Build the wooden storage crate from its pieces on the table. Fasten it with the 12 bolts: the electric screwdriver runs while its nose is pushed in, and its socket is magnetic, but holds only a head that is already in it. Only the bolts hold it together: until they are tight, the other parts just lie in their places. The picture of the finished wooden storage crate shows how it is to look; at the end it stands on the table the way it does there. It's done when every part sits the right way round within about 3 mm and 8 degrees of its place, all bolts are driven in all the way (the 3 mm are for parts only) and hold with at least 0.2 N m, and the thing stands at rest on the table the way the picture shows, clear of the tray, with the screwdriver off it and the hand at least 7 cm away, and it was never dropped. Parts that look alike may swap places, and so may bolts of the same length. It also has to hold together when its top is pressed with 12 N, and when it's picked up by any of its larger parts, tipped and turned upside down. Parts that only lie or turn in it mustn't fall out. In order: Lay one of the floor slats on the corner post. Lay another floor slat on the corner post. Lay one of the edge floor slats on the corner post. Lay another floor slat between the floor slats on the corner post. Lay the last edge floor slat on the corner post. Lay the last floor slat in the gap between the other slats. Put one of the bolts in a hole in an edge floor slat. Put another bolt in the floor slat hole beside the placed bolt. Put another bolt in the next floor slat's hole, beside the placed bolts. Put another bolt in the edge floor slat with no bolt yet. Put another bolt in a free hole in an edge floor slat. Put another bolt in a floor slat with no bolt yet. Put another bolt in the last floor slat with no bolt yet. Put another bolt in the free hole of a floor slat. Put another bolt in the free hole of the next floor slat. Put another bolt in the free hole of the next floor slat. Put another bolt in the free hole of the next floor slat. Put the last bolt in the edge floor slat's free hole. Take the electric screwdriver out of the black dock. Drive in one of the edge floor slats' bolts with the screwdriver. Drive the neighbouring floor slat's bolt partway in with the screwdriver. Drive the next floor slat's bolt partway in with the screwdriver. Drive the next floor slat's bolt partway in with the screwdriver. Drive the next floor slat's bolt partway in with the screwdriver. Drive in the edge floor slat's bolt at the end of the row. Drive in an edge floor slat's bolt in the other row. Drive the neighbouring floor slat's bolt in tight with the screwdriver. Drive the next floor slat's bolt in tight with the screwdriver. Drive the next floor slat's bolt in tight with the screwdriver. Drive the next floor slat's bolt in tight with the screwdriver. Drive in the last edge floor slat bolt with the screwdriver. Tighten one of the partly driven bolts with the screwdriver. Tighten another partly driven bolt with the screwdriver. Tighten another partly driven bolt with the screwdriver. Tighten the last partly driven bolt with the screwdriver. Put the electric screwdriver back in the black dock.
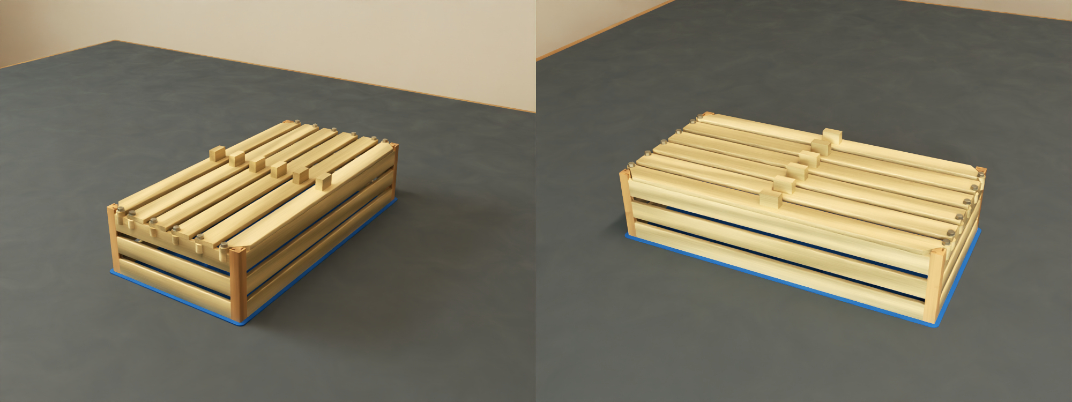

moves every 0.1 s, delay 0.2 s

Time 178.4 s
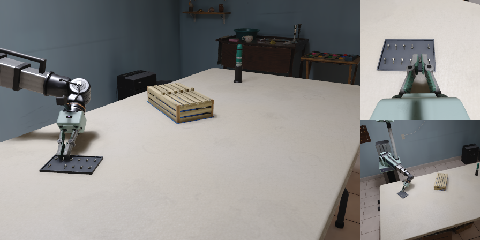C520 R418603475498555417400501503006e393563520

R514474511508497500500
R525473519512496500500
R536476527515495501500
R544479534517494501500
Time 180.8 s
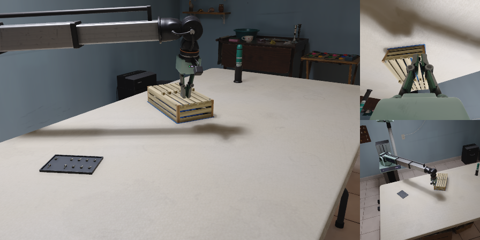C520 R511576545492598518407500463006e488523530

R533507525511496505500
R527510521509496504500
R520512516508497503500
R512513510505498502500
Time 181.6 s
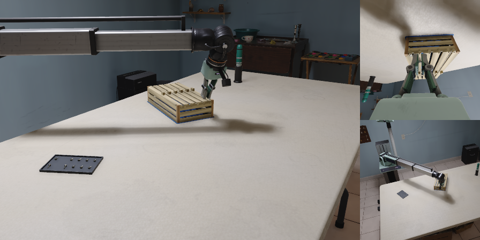C520 R526582557483592535410500456006e509532533

hold
R500502500
R500502500
R500502500
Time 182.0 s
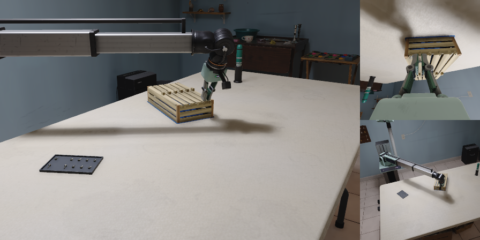C520 R526584557483592536410500456006e509533532

hold
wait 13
R500501500
R499504500
R499506500
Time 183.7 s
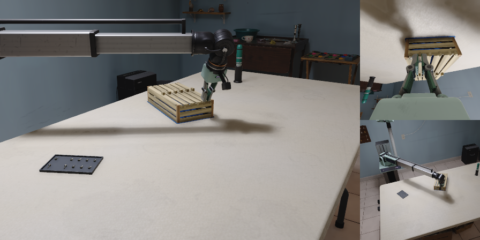C520 R526584557483592536410500456006e509534532

R499506500
hold
R500502500
hold
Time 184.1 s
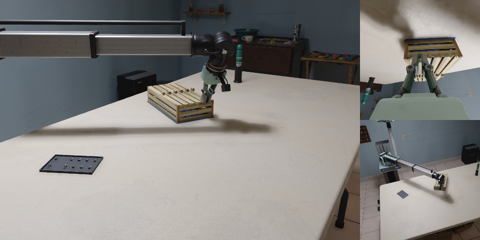C520 R526586557483592536410500456006e509536532

R500501500
R500501501
hold
hold
R500500500
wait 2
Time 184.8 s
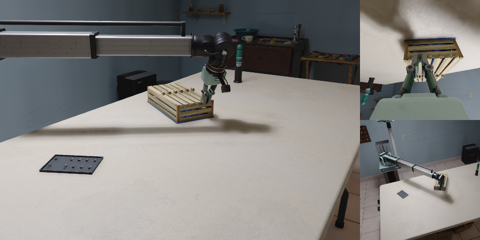C520 R526587557483592536410500456006e509536533

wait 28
R500500500500500500514
R500500500500500500505
hold
hold
hold
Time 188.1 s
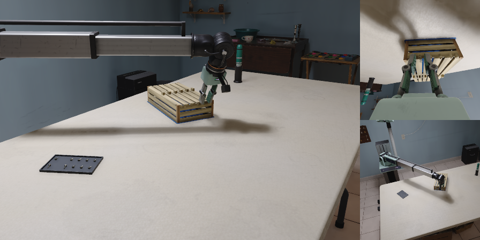C520 R526587557483592536410500456020e509536533

hold
hold
R500496500
R500491499
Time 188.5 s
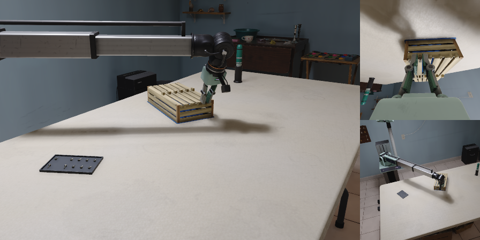C520 R526587557483592536410500456011e509536532

R498483497
R494477494501501501500
R485476485502503501500
R475481474503504501500
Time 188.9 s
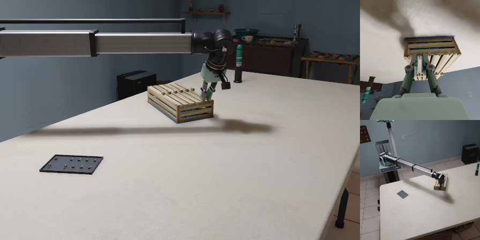C520 R525582556483592536410500456011e508532532

R465487464503505501500
R459493459504505502500
R455498456504505502500
R454502456505506502500
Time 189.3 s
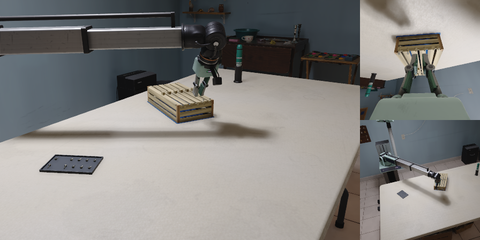C520 R515576545483590540408500461011e497528520

R453504456505506502500
R453505455505506502500
R453506455504505501500
R453507454504506501500
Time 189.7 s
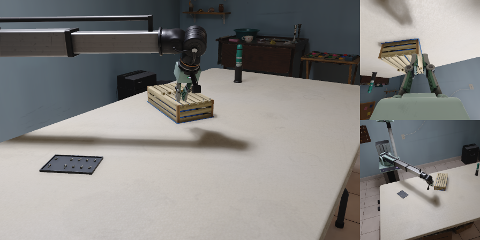C520 R499577530485587547405501468011e481530503

R454506455504506501500
R455505455505506502500
R455505455504505501500
R455505456504505501500
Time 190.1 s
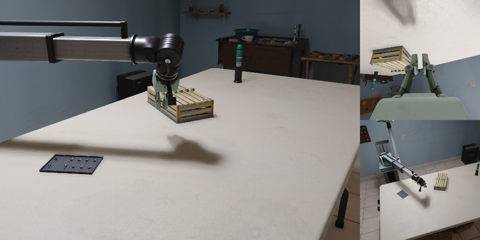C520 R483579514487584552403501475011e463533487

R455505456504506501500
R456505455505506501500
R455506454505506501500
R455507454505505501500
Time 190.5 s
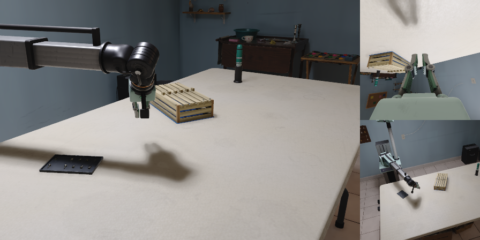C520 R468581498490581557402501482011e447536471

R455507455504505501500
R455507455504506501500
R455508456504506501500
R455511457504506500500
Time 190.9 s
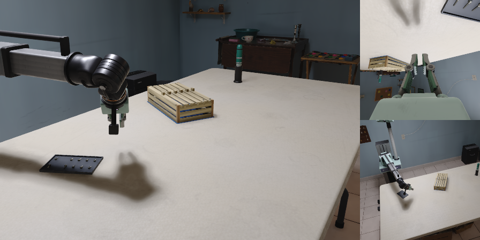C520 R452583482494578562401501488011e430540456

R459513460504505500500
R463514463504504500500
R469514468503504501500
R473515472502504501500
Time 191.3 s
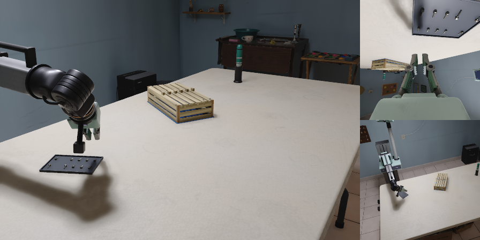C520 R438587468498575567400502495011e415545442

R479517479502503500500
R485518485502502500500
R492517490
R496514495501501500500
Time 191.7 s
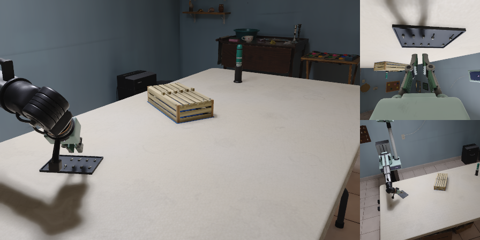C520 R430593460501572569400502499011e406551434

R499509498
hold
R500501500
hold
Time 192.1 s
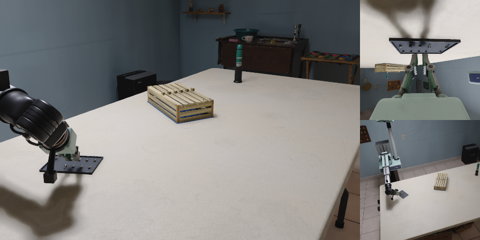C520 R429597458501572570400502500011e405555432

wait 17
R500503500
R500505500
R499508500
R499508500
R499508500
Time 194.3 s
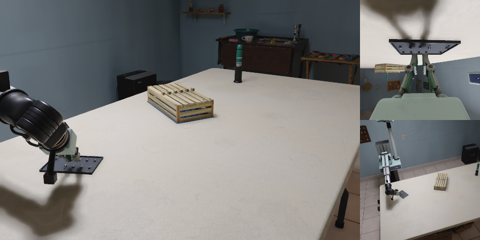C520 R429598459501572570400502500011e405556432

R499507500
R499506500
R500505500
R500504500
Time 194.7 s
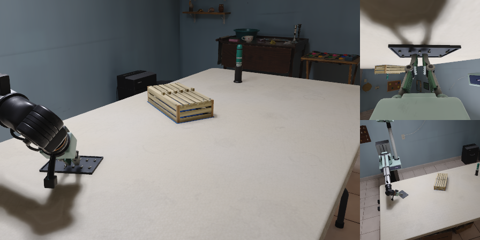C520 R429600459501572570400502500011e405558432

R500503500
hold
R500501500500500500489
hold
